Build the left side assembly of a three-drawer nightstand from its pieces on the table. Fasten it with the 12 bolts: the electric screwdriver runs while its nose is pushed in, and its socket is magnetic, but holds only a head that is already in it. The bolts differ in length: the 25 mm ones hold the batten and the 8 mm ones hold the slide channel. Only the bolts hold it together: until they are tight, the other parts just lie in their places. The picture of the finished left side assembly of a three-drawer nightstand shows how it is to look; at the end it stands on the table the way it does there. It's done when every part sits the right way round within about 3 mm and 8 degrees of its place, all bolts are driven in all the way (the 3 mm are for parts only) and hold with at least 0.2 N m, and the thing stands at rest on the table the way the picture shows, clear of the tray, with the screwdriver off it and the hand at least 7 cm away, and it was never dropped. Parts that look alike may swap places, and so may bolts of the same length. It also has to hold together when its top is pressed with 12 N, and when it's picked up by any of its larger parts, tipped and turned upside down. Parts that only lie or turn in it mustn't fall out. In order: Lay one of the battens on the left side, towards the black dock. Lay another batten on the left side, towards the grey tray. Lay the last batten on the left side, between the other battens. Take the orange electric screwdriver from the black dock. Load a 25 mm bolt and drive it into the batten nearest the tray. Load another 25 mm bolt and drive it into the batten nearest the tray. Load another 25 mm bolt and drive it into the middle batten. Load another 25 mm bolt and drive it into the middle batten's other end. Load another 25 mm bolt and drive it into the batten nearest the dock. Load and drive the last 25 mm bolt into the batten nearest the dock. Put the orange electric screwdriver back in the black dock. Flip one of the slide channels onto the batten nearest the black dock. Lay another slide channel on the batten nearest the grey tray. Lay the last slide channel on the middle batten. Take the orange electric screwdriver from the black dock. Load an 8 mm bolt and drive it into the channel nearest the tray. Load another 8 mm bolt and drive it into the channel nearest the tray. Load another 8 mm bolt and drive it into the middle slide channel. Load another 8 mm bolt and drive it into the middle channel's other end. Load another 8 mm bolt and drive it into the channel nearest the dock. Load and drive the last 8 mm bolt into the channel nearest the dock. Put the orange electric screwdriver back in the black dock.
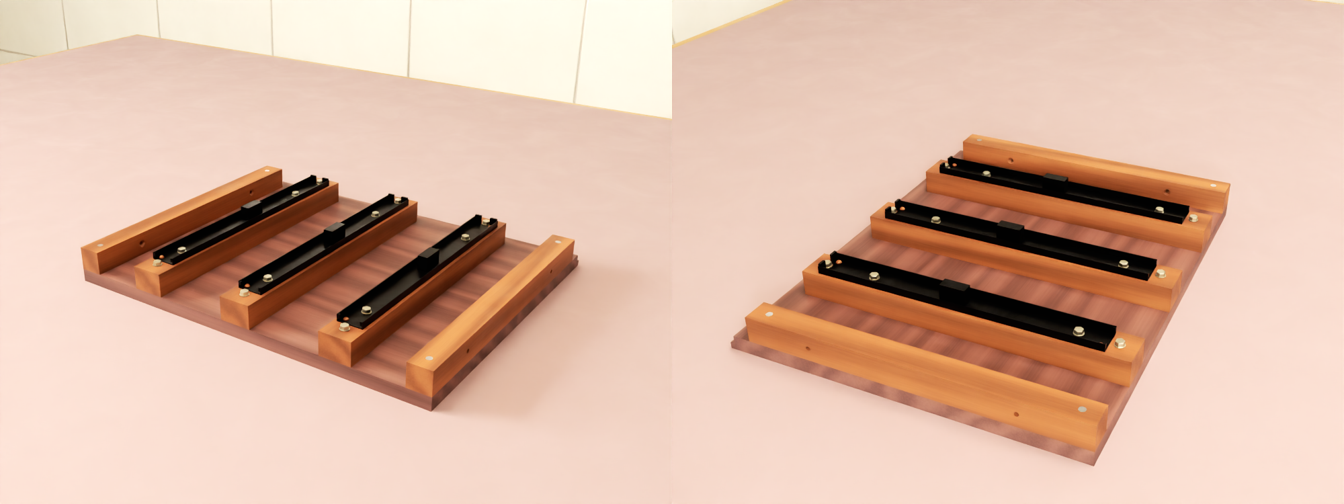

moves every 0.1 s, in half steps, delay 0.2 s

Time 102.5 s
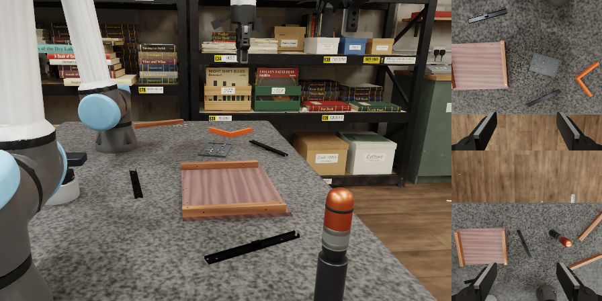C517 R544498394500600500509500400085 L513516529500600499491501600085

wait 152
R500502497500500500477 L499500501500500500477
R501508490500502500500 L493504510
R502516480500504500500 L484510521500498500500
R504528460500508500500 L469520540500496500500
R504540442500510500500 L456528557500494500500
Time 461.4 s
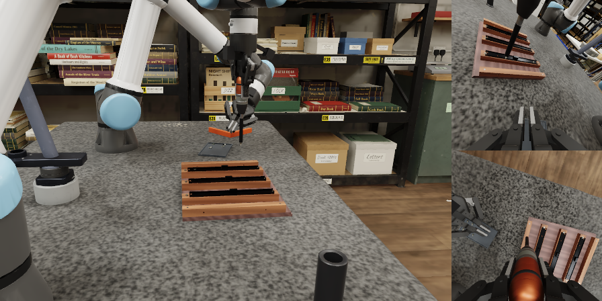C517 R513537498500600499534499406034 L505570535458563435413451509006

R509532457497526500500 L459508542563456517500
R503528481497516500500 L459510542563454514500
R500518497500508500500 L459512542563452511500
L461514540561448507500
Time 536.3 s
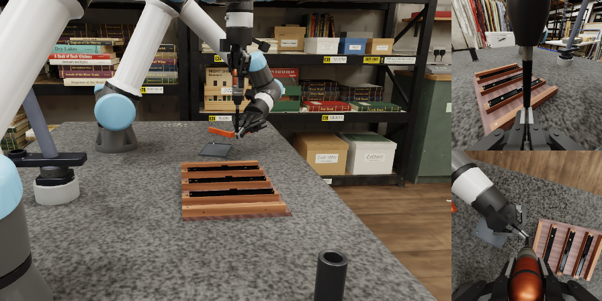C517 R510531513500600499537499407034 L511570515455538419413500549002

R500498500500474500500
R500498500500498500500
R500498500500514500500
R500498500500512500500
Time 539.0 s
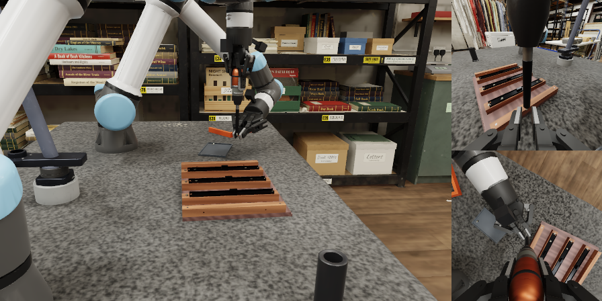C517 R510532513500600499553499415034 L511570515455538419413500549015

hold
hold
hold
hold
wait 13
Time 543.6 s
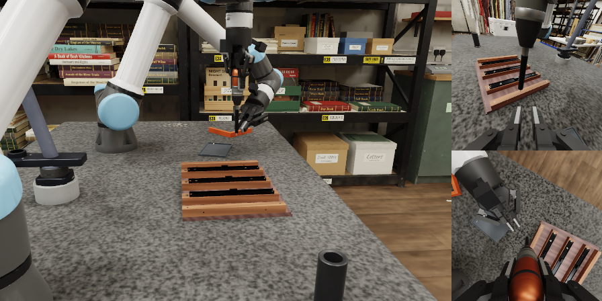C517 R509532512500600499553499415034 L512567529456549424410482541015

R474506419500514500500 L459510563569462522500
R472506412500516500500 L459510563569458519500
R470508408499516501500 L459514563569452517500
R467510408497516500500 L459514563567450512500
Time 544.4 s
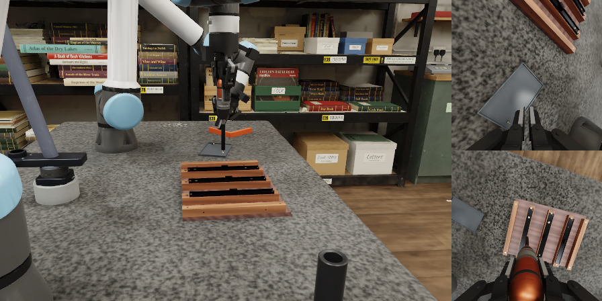C517 R498536479500600500535500406034 L495573556468590469428456446006

R467510408499516499500 L479532532549454493500
R470508408499516501500 L491536513538464491500
R469508409499516501500 L496528504527476492500
R472510418497514500500 L499516501517486494500
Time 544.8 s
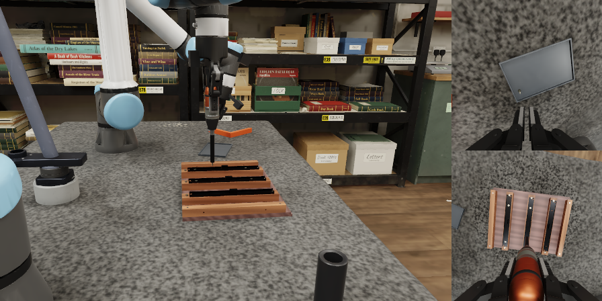C517 R492539459501600500523500403034 L488578566476597496456486411006

R480518439497512500500 L500508500508494497500
R487524461499510501500
R494522483499506501500
R497516497499504499500
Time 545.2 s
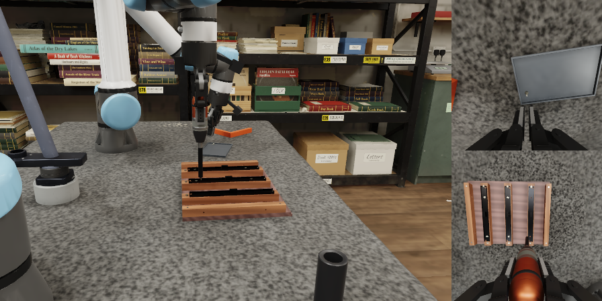C517 R486541443500600500513500401034 L487582567479598506468499405006

hold
hold
R500498500
hold
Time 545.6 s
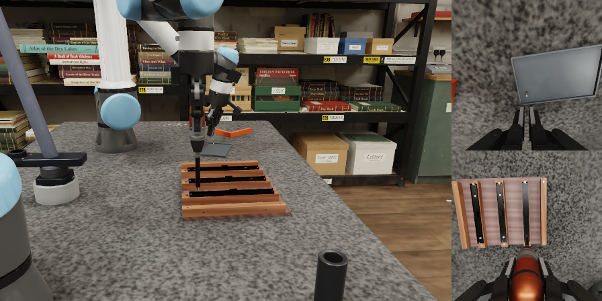C517 R485546439500600499509499400034 L487582567479598506468499405006

hold
hold
hold
hold
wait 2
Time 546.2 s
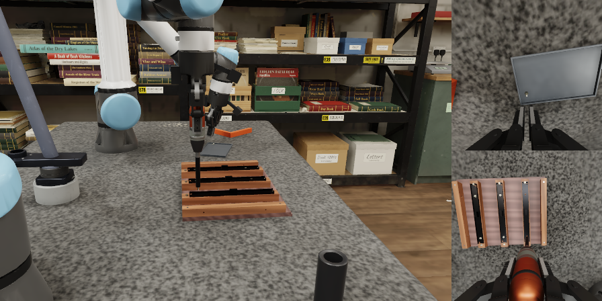C517 R485546439500600499509499400034 L487582567479598506468499405006

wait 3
R500500500
R500506500
R499512501
R499510501
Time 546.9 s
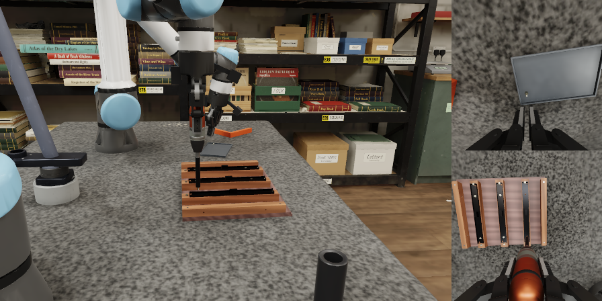C517 R485546439500600499509499400034 L487582567479598506468499405006

R500506500
R500504500
R500504500
R500504500
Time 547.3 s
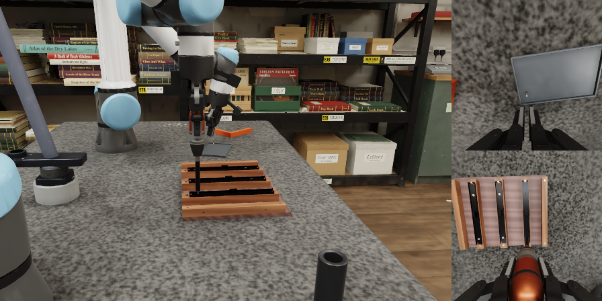C517 R485548440500600499509499400034 L487582567479598506468499405006

R500504500
hold
hold
hold
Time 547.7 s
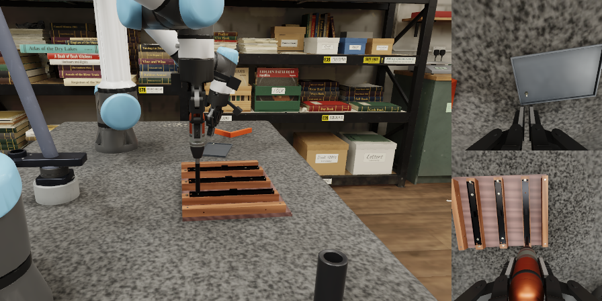C517 R485550440500600499509499400034 L487582567479598506468499405006

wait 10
R500500500
R500504500
R499508499
R499510499
R499510499
hold
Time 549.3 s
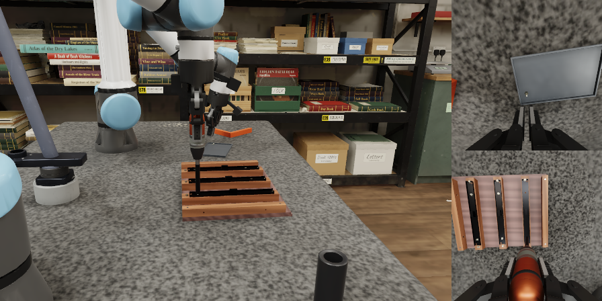C517 R485550440500600499509499400034 L487582567479598506468499405006

R499506499
R499508499
hold
hold
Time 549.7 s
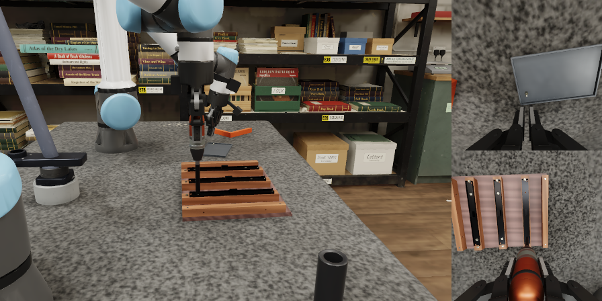C517 R485551439501600499509499400034 L487582567479598506468499405006

hold
hold
hold
hold
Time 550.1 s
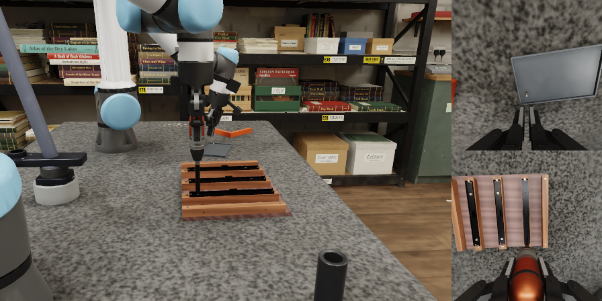C517 R485551439501600499509499400034 L487582567479598506468499405006

R499508499
hold
hold
hold
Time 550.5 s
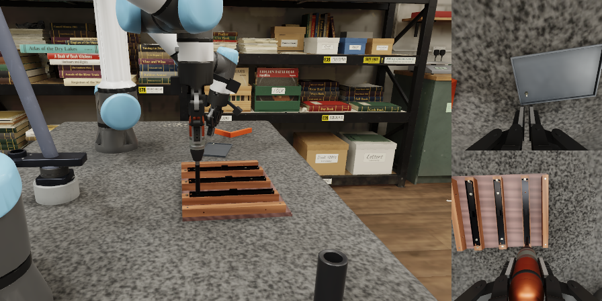C517 R485551439501600499509499400034 L487582567479598506468499405006

R500508500
hold
R499508499
hold
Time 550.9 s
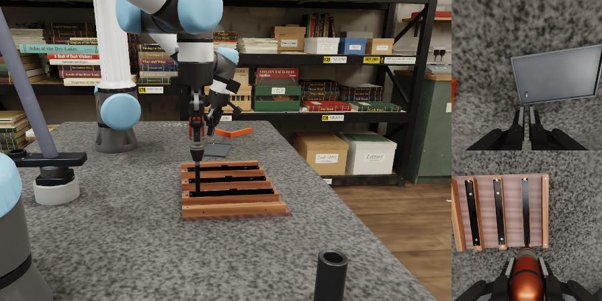C517 R485551439501600499509499400034 L487582567479598506468499405006

R499508499
hold
hold
R499508499
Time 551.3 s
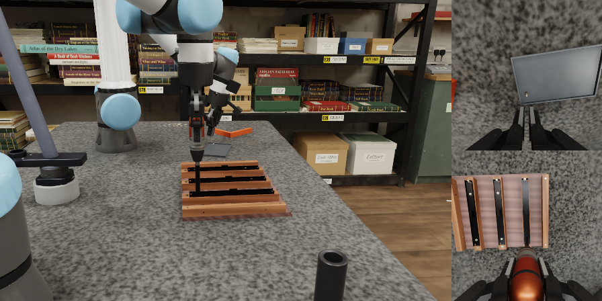C517 R485551439501600499509499400034 L487582567479598506468499405006

hold
R499508499
hold
hold
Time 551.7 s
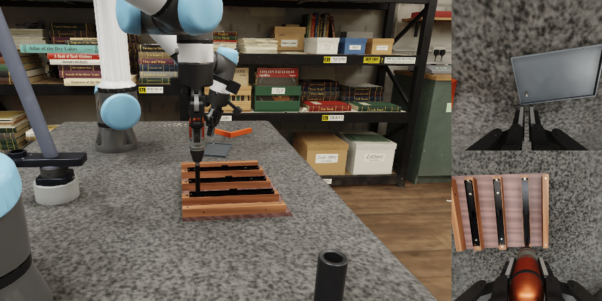C517 R485552439501600499509499400034 L487582567479598506468499405006

R500510500
hold
R499508499 L501506499501498501500
L501516499
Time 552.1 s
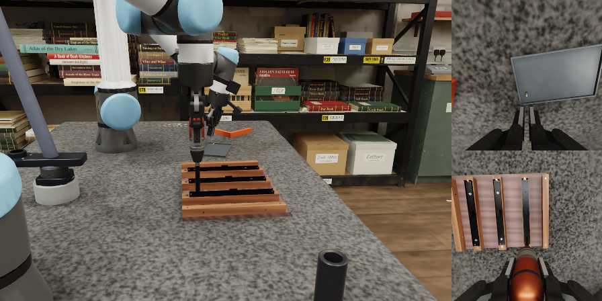C517 R485552439501600499509499400034 L487582567479598506468499405006

L501526499501496501500
L503532500
L500528500500498500500
L500520500
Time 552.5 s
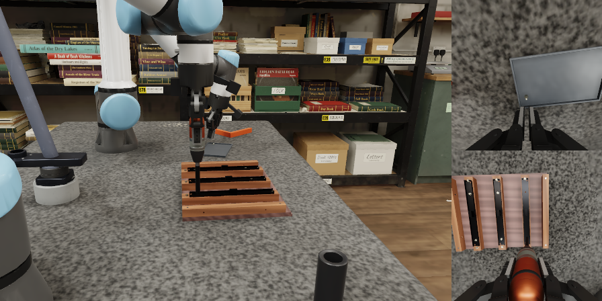C517 R485552439501600499509499400035 L488585567478597507470500405006

L500510500
L500506500
hold
R499510499
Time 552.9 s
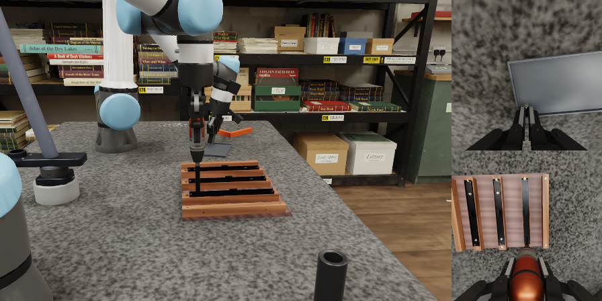C517 R485552439501600499509499400035 L488590566478597507471500404005

L499504501500500500494
hold
hold
R499508499
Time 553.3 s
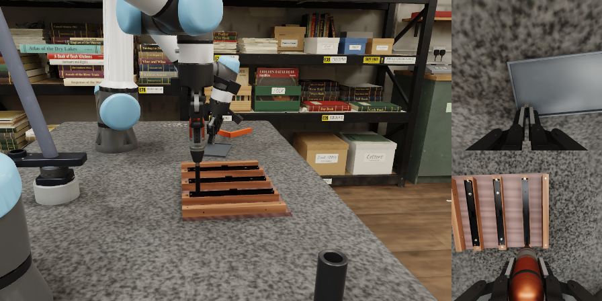C517 R485552439501600499509499400035 L488590567478597507470500404003

hold
hold
hold
R499510499
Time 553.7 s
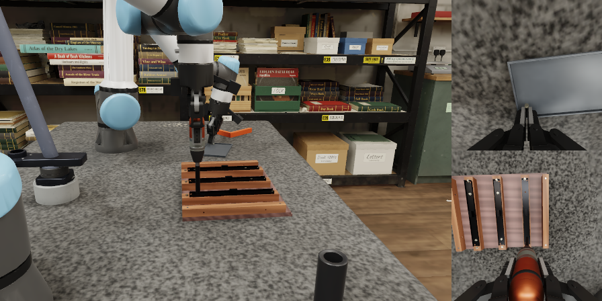C517 R485552439501600499509499400035 L488590567479597507470500404002

hold
hold
R499508499
hold
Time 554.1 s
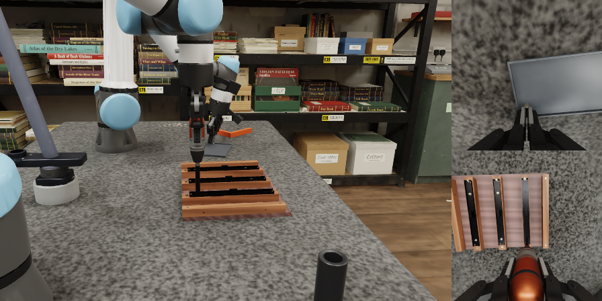C517 R485552439501600499509499400035 L488590567479597507470500404002

hold
R500506500499498501500 L500500500
R500500500499494501500 L500490500
R500490500500492500500 L500478500
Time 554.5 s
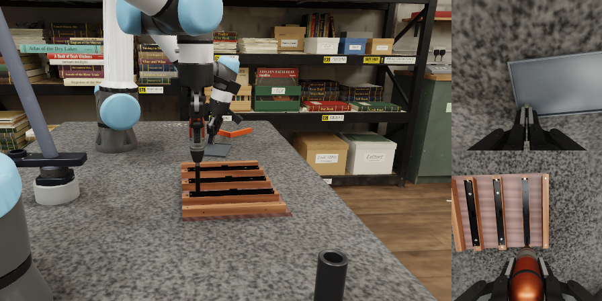C517 R485552439501600499509499400035 L488590567479597507470500404002

R499470501500494500500 L500462500
R500458500 L500458500
R500468500 L500464500
R500490500 L500480500
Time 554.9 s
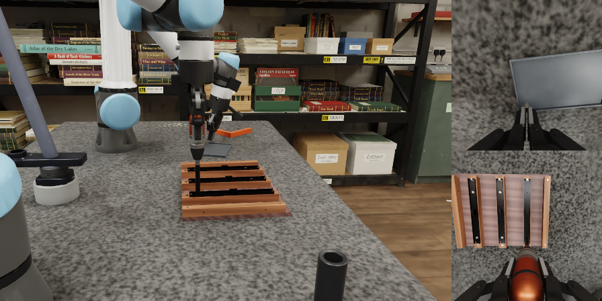C517 R485549439500600499513499401035 L488586567478597507470500404002

L500492500
hold
hold
hold
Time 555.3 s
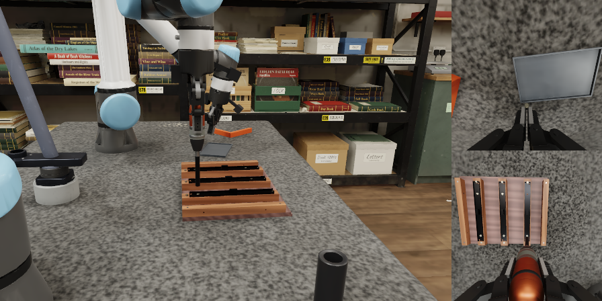C517 R485545440500600499513499401035 L488580567478597507470500404002

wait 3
R500490503
R503478508
R511466526 L504496496496506502500
R516458547 L508490488487514505500
R522454566500502500500 L516480477473528506500
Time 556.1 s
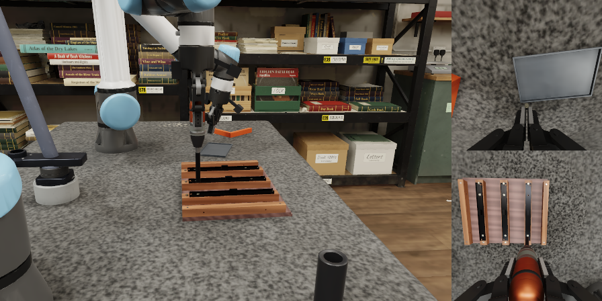C517 R485542441500600499513499401035 L488580566478597506470500405002

R526452578 L521472465461542508500
R531462585500502500500 L528466458451552507500
R531472591 L532464450444556506500
R533484592501502501500 L533468446441558500500
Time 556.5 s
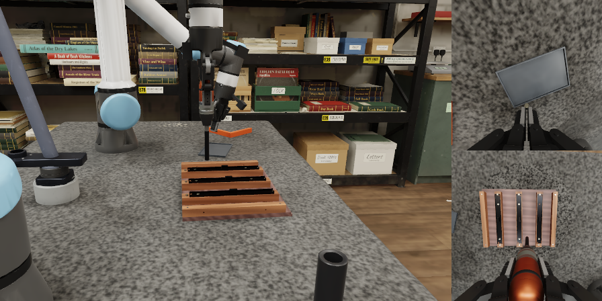C517 R490533456501600499512499401035 L492575561474596492448479417002

R533490592 L536474443439558496500
R533494592 L537482442437554492500
R531496591501502499500 L537486442436552487500
R531496591 L540490441434550483500
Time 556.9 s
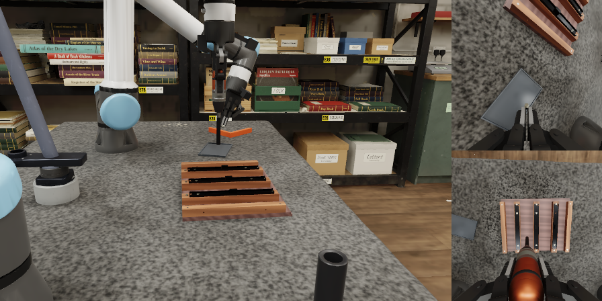C517 R497529476500600498511498401035 L499569549467588466420455461002

R531494593 L541492440434548480500
R531494591503502500500 L540492441434544478500
R530494586 L538492443432540473500
R526496575 L535496437433534469500
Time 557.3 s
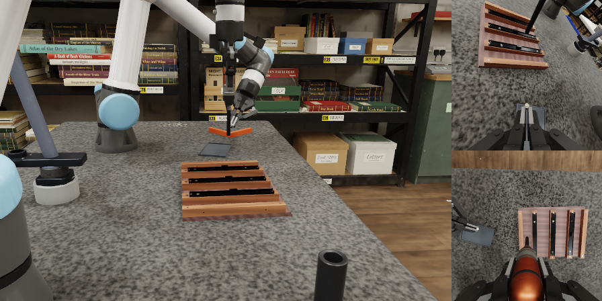C517 R504528496500600498510498401035 L508566536460571442409461515002

R521498560 L529500435438530470500
R513498542 L511510437457518479500
R510498525 L490522445478506491500
L483522460
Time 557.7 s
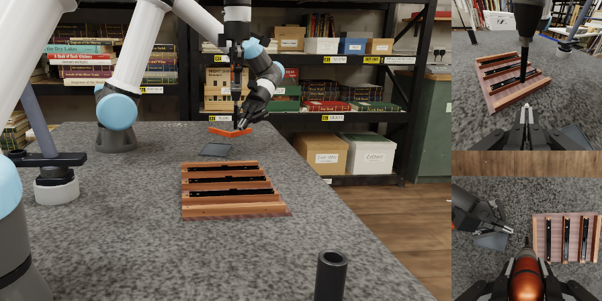C517 R509528511500600499509499400035 L515566523457551426412495548002

R503498503 L487514475499500499500
L494506489
hold
hold
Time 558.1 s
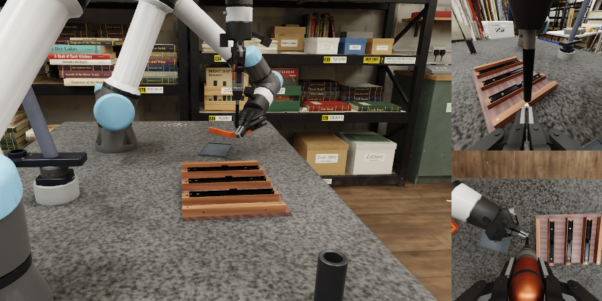C517 R510528513501600499509499400035 L512570516457548423413500549002

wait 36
R500500500
R500506500
R501510499
R501510499
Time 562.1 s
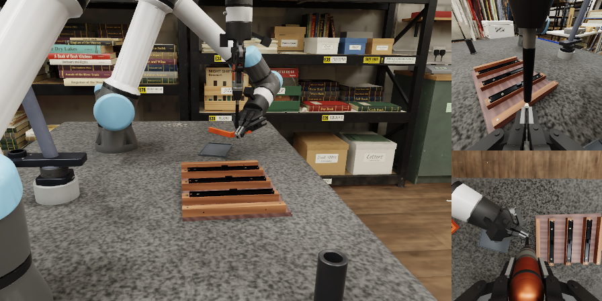C517 R509528513501600499509499400035 L512570516457548424413500549002

R500508500500502500500
R500508500
R500506500500498500500
R500502500500484500500
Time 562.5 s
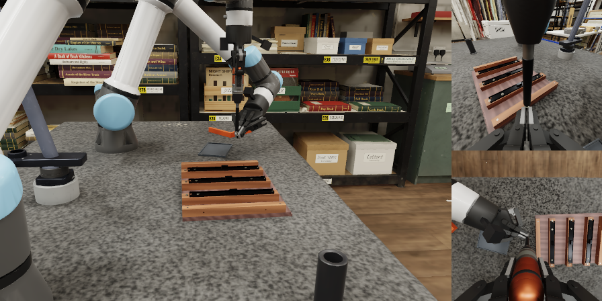C517 R510531513500600499509499400035 L512570516457548424413500549002

R500502500500468500500
R500502500500462500500
R500500500500462500500
R500500500500462500500 L500498500
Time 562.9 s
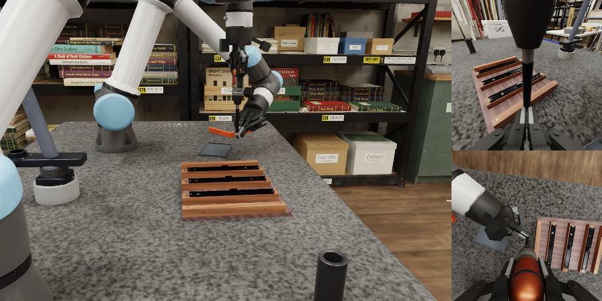C517 R510531513501600499524499403035 L512570516457548424413500549002

R500500500500462500500
R500500500500462500500
R500500500500468500500
R500500500500490500500
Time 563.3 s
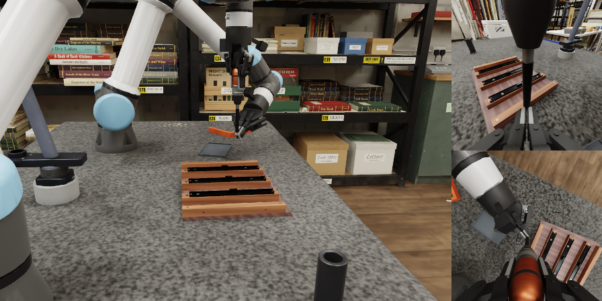C517 R510531513500600499551499414035 L512570516457548424413500549002

R500500500500512500500
R500500500500514500500
R500500500500506500500
hold
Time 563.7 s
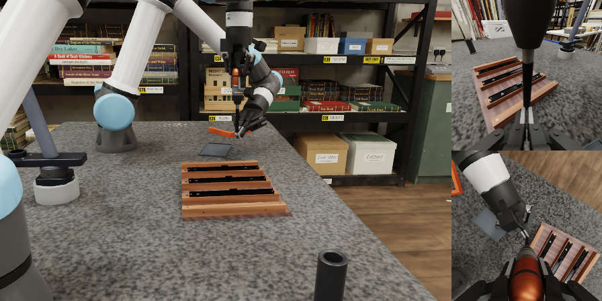C517 R510531513500600499554499416035 L512570516457548424413500549002

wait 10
R500500500500490500500
R500500500500474500500
R500500500500464500500
R499500499500462500500
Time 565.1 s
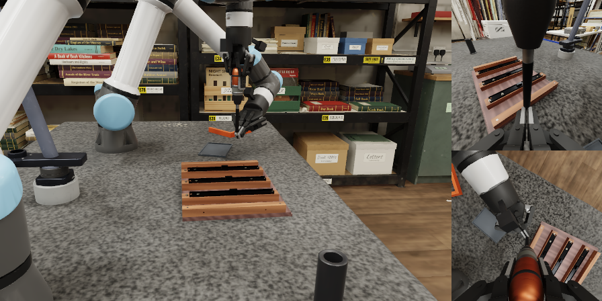C517 R510531513500600499556499417035 L512570516457548424413500549002

R499500499500464500500
R500500500500464500500
R500498500500462500500
R500498500500462500500
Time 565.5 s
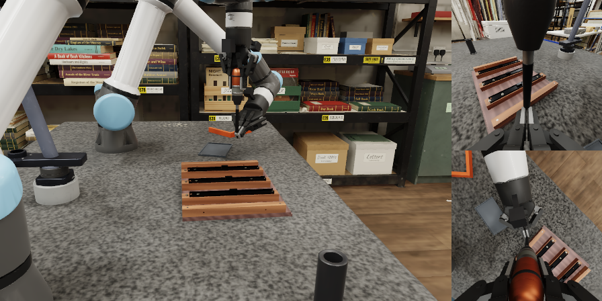C517 R509532513500600499576499435035 L512570516457548424413500549002

hold
R500498500500506500500
R500498500500516500500
hold
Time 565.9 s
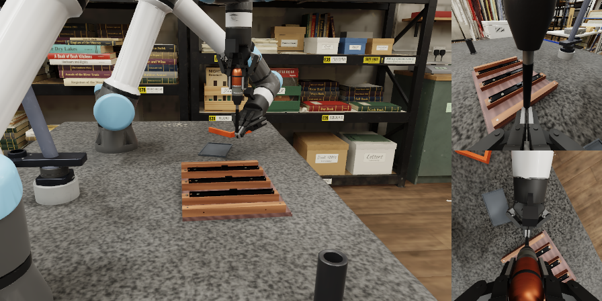C517 R509532513500600499589499455035 L512570516457548423413500549002

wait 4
R500500500
R500502500
R500500500
R500496500
hold
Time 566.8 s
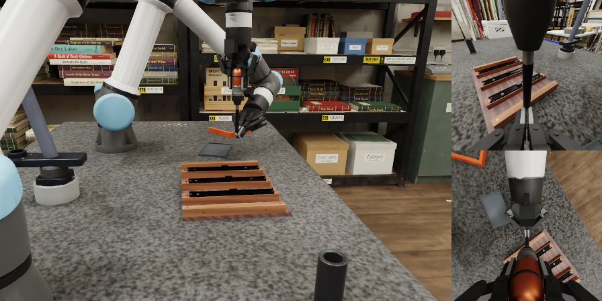C517 R509532513500600499586499449035 L512570516457548424413500549002

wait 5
R500500500
hold
R500500500
L500500500500500500514
L500500500500500500509
hold
hold
hold
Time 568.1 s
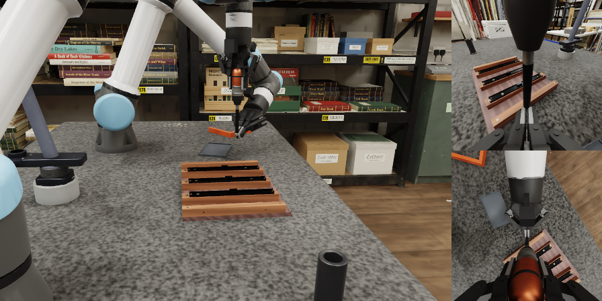C517 R509532513500600499586499449035 L512570516457548424413500549002

hold
hold
hold
hold
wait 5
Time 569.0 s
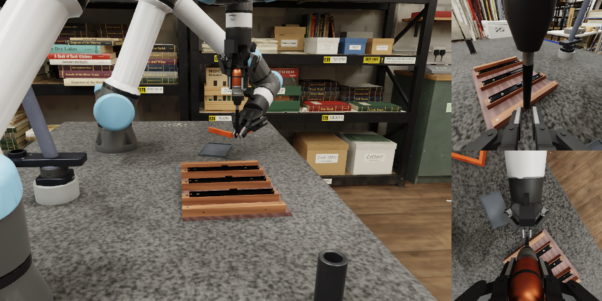C517 R509532513500600499586499449035 L512570516457548424413500549015

hold
hold
hold
hold
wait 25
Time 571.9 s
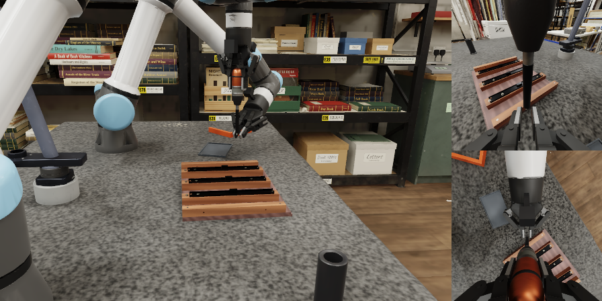C517 R509532513500600499586499449035 L512570516457548424413500549015

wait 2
L502496504
L508492512
L514482529503500497500
L518472546508500494500
R501500493500504500500 L503462557523500486500
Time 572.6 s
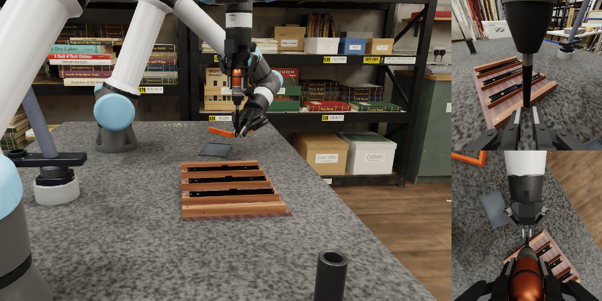C517 R509532513500600499586499449035 L512569517457548423413500549015

R502500483500508500500 L480460563545500474500
R505502462500514500500 L466456564559500465500
R510508439500522500500 L461456564565500462540
R513510420501528501500 L461458564566500463540
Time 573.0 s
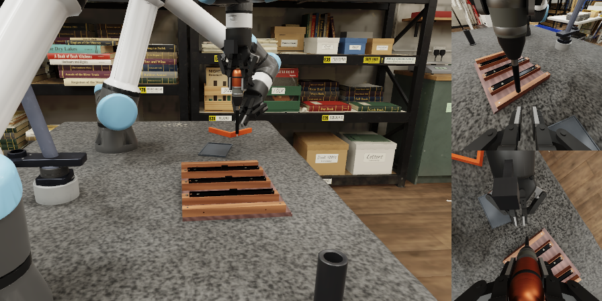C517 R510532511500600499584499446035 L512562528463565433413501549015

R514508407500534500500 L462458563565500464537
R515508403500536500500 L466462555557500468500
R517510402500536500500 L471468547548502474500
R517512402499536501500 L478476534536502481500
